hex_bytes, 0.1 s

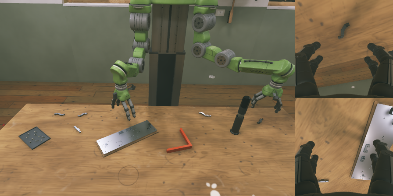R -129 632 831, 1 100 -1, 69 -1 -72, 126, tips 18 -74 147, 18 74 147, -18 74 147, -18 -74 147. L 695 623 875, 3 99 10, -94 -1 35, 106, tips 18 61 147, 18 -61 147, -18 -61 147, -18 61 147. Base. Camera 717, 1 55 84, 100 -1 0

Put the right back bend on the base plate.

8008008008008008000008008008008008008008008008008008008008158048E08008008004658007F180080081D80080081D7FF8007E37FF800800800
